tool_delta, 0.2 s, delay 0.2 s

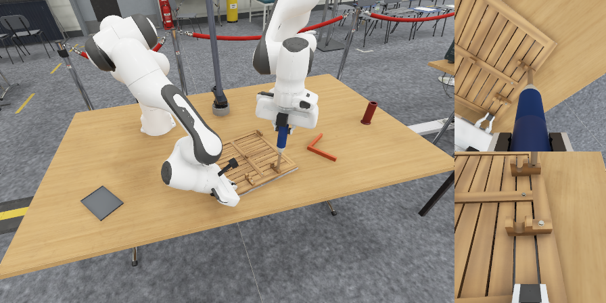R -11 674 579, 71 63 33, 43 -1 -90, 0. L 172 477 658, -1 100 0, 90 0 -45, 33. Camera 1467, -3 65 76, 100 5 0

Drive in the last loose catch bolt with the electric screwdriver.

R494497505500500501501 L500500504500500500467
